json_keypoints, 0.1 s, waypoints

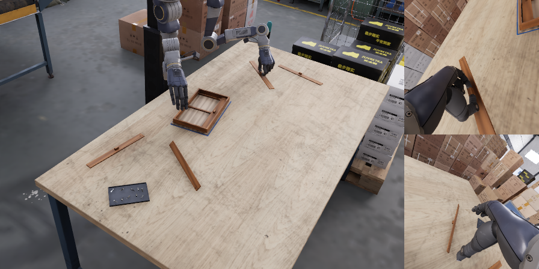R 347 -464 222, 18 -17 -97, 72 -65 24, 96, tips 15 -12 123, 21 106 124, 4 106 125, -13 107 122, -28 104 102. L 409 227 68, 1 0 -100, -74 67 0, 6, tips 18 -32 106, 18 -62 107, 6 -44 66, -10 -42 59, -21 -41 54. Base. Camera 1088 -1570 1115, -39 68 -62, 84 54 7
{"right": {"points": [325.2, -444.2, 338.3, 305.0, -426.5, 207.7, 388.6, -501.7, 236.1], "thumb": [15.0, -12.0, 123.1], "index": [21.1, 105.7, 124.2], "middle": [4.0, 106.2, 125.3], "ring": [-12.5, 106.7, 121.6], "little": [-28.2, 104.4, 102.2]}, "left": {"points": [407.9, 226.9, 188.4, 399.2, 235.6, 68.4, 418.3, 218.5, 68.5], "thumb": [17.7, -32.4, 105.9], "index": [17.9, -61.5, 107.5], "middle": [6.3, -44.3, 66.1], "ring": [-10.0, -41.5, 59.1], "little": [-21.4, -40.7, 53.7]}, "base": [0.0, 0.0, 0.000]}

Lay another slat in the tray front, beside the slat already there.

{"right": {"points": [325.7, -444.9, 338.6, 304.3, -426.9, 208.3, 389.1, -501.1, 235.7]}, "left": {"points": [414.5, 165.7, 197.0, 408.5, 172.9, 76.9, 423.2, 156.8, 77.2], "thumb": [17.7, -34.4, 105.9], "index": [18.9, -58.9, 106.3], "middle": [6.3, -44.1, 66.7], "ring": [-10.5, -41.1, 59.4], "little": [-20.7, -39.9, 54.5]}, "base": [0.2, -0.2, 0.001]}
